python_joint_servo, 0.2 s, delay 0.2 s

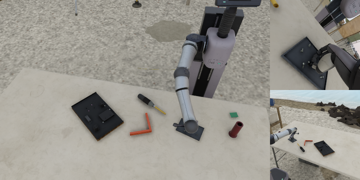R joints 89 15 56 43 139 95 36, 510 -108 0, 0 1 -100, -95 30 1, 0, tips 15 34 89, 16 45 91, 6 38 53, -8 36 47. Torso joints 694. Base. Camera 1221 -280 1125, -64 -15 -76, -21 98 -1
arm.servo_j([1.546, 0.264, 0.976, 0.758, 2.423, 1.662, 0.637])
arm.gripper.move(0.000)
arm.move_thumb(0.015, 0.034, 0.089)
arm.move_index(0.016, 0.045, 0.091)
arm.move_middle(0.006, 0.038, 0.053)
arm.move_ring(-0.008, 0.036, 0.047)
torso.move(0.694)
base.move(0.000, 0.000, 0.000)

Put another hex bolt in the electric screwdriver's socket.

arm.servo_j([1.553, 0.265, 0.978, 0.761, 2.424, 1.666, 0.640])
arm.move_thumb(0.016, 0.036, 0.088)
arm.move_index(0.016, 0.043, 0.090)
arm.move_middle(0.006, 0.038, 0.054)
arm.move_ring(-0.008, 0.035, 0.047)
